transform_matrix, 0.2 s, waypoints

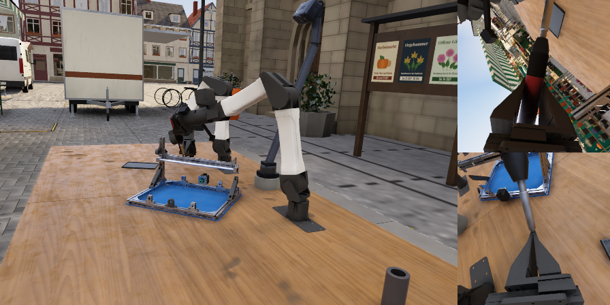R 262 -273 84, 27 76 -60, 90 -41 -12, 2. L 319 -183 203, 55 -80 -24, 54 56 -63, 31. Camera 655 1112 408, -39 -90 -21, -92 39 5
right matrix: 0.333 0.905 0.265 0.262 0.508 -0.409 0.758 -0.273 0.794 -0.118 -0.596 0.084; gripper: 0.002
left matrix: -0.635 0.543 0.550 0.319 -0.217 0.558 -0.801 -0.183 -0.742 -0.628 -0.236 0.203; gripper: 0.031

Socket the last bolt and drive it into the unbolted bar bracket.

right matrix: 0.342 0.907 0.247 0.262 0.550 -0.406 0.730 -0.274 0.762 -0.114 -0.637 0.084; gripper: 0.000
left gripper: 0.021
